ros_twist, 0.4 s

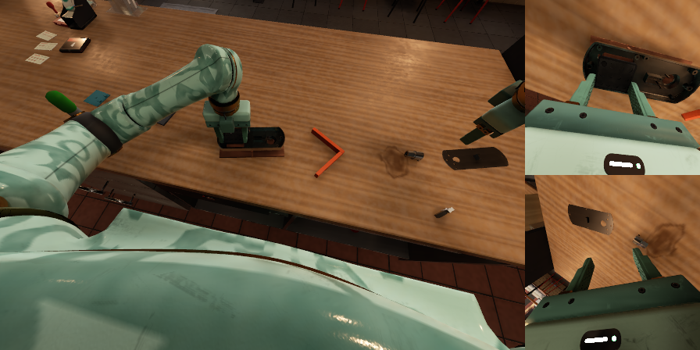R 531 -429 186, 29 -36 -89, -55 70 -46, 69. L 451 171 73, -3 1 -100, 24 -97 -1, 59. Base. Camera 160 13 507, 40 9 -91, 23 -97 0

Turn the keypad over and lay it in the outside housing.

right_twist: {linear: {x: 0.000, y: 0.000, z: 0.000}, angular: {x: 0.00, y: 0.00, z: 0.00}}
right_gripper: {position: 0.069}
left_twist: {linear: {x: 0.001, y: -0.002, z: -0.029}, angular: {x: 0.03, y: 0.07, z: 0.00}}
left_gripper: {position: 0.049}
cmd_vel: {linear: {x: 0.000, y: 0.000}, angular: {z: 0.000}}
